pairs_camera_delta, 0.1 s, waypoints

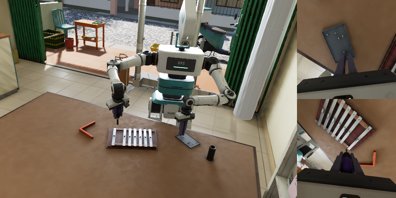R -195 103 1456, -11 63 77, -85 35 -40, 30. L 226 236 1569, -9 88 46, -89 13 -43, 10. Base. Camera 1703, 9 -88 -46

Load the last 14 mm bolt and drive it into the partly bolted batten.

R: position x=+0 y=+0 z=+0 rotation rx=+0.0 ry=+0.0 rz=+0.0 grip=-10 | L: position x=-4 y=-1 z=+1 rotation rx=+1.3 ry=-15.3 rz=-8.4 grip=+2 | base forward=+0 left=+0 turn_left=+0.0
